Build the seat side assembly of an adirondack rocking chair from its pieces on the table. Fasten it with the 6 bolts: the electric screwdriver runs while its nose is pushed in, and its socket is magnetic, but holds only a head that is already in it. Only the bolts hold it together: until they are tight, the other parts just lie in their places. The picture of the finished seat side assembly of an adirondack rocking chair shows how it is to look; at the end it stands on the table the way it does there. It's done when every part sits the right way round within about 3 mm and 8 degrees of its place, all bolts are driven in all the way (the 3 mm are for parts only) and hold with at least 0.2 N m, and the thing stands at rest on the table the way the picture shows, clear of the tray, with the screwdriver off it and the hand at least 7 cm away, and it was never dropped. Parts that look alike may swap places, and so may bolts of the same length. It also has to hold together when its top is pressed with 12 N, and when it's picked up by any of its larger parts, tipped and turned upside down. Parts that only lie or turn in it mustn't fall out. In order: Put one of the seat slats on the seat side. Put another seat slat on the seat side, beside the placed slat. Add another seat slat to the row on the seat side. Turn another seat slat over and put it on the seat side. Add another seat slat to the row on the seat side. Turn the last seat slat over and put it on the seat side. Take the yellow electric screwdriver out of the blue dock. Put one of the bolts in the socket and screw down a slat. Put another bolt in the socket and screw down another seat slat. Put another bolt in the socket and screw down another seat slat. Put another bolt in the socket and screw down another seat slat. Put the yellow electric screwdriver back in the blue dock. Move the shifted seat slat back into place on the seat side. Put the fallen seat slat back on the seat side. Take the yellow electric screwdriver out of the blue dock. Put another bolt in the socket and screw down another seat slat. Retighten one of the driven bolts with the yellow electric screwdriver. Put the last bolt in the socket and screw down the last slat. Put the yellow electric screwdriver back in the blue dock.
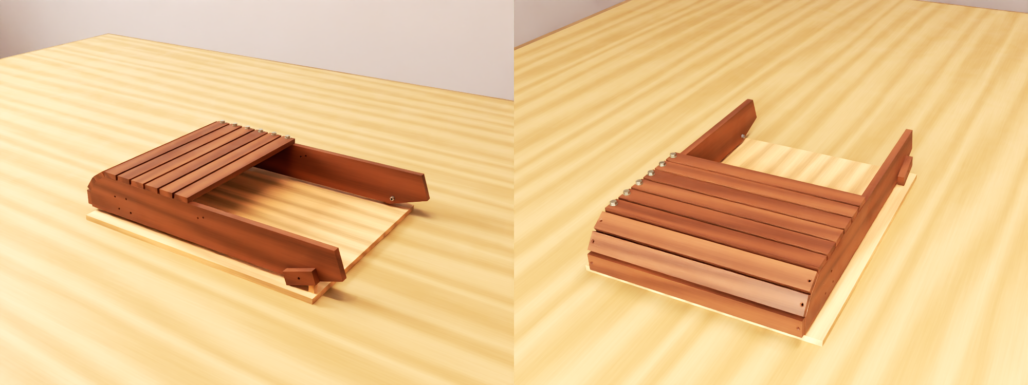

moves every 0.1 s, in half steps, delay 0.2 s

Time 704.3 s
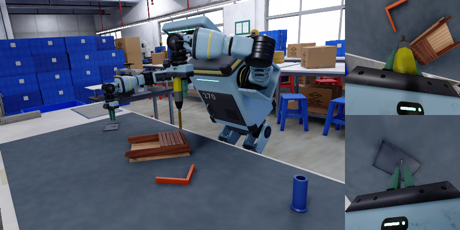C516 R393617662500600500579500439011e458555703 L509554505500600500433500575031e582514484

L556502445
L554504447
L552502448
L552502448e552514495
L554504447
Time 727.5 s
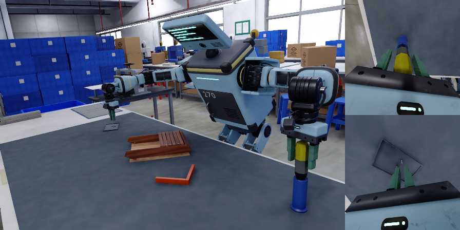C516 R393617662500600500579500439011e458554702 L589593419500600500455500589056e635544480

hold
hold
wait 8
L500498500
L500486500
L500470500
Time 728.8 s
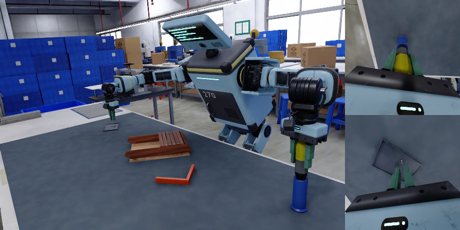C516 R393617662500600500579500439011e458554702 L589593419500600500455500589033e635544480

L498444502
L498420502
L498408498
L497406497e474468495
L500406498
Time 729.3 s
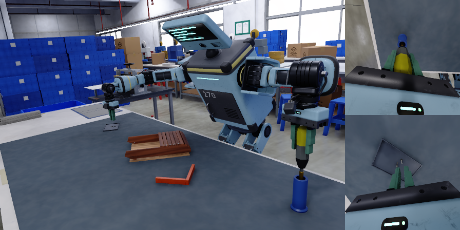C516 R393617662500600500579500439011e458554702 L589579419500600500455500589033e634542480

L499410504
L480428529500498500500
L455452555500496500500
L438472571500494500500e503492503
L431486578500494500500
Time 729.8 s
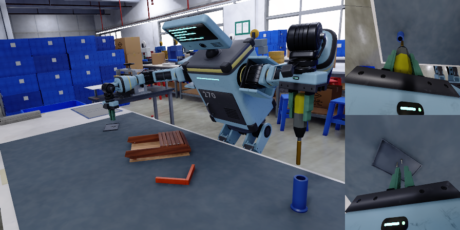C516 R393617662500600500579500439011e458554702 L584556424500600500454500589033e629534479

L427494579500494500500
L427496579502494500500
L425496580502494502500e481488496
L425496580502494502500
L425498578500492500500
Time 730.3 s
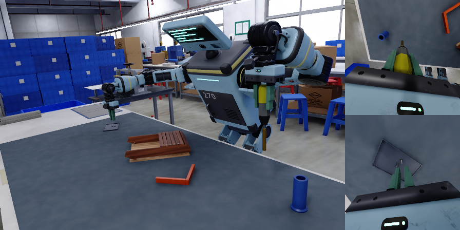C516 R393617662500600500579500439011e458555702 L565554445500600499449501586033e627532478

L424502576500492500500
L422498576502494502500e454480496
L422496576502494500500
L423494578500494500500
L427494579500494502500e443474502
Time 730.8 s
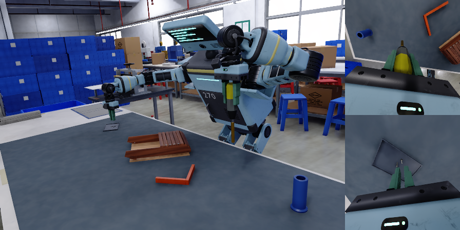C516 R393617662500600500579500439011e458555702 L547554464500600500444500583033e618529477

L427494579502494502500
L427494579502494500500
L429498579500494500500
L431500578500494500500e434476514
L431498578500494502500
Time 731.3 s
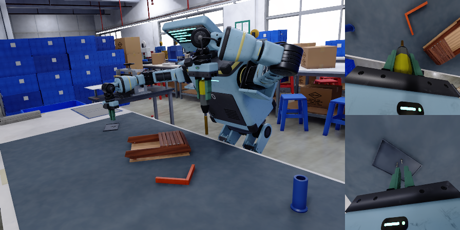C516 R393617662500600500579500439011e458555703 L526553485501600500439501579033e601522478

L429496579500494500500
L429496577500494500500
L434496572500494500500e429478532
L450496554500496502500
L470496531500498502500
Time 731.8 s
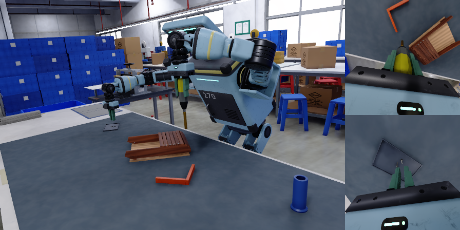C516 R393617662500600500579500439011e458555703 L507553506501600499435501576033e580517483

L486498513
hold
hold
hold
L500498500
hold
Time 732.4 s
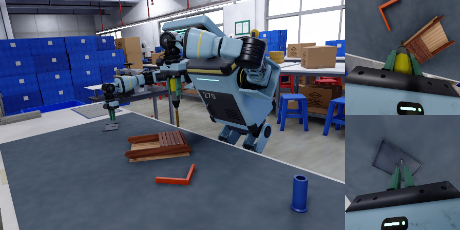C516 R393617662500600500579500439011e458555702 L501553513500600500434500575033e572515487

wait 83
R500512500500498500500
R500528498500494500500
R500540498500492500500
R499544496500492500500
R500536498500494500500
R500528500
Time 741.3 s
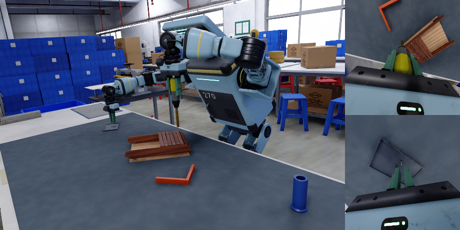C516 R393623662500600500582500443011e458557701 L501553513500600500434500575033e572515487

R498518500
R498510500
R500506500
hold
R500506500
